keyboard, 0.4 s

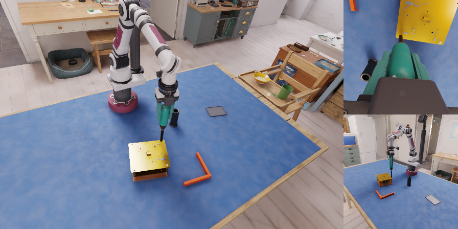R 31 570 560, 0 100 0, -96 0 -28, 36. Camera 812, 8 70 71, 99 -11 0

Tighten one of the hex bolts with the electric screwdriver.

> f1 x36
